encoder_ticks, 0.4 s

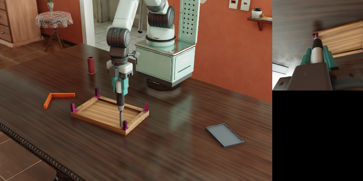R joints -18 44 4 88 -3 49 16, 513 157 210, -1 0 -100, 10 -99 0, 32. Camera 1365 983 815, -67 -58 -46, -65 76 0
1848,2545,2089,3046,2013,2609,2233,32

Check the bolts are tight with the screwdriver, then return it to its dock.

1846,2546,2089,3045,2014,2609,2235,0
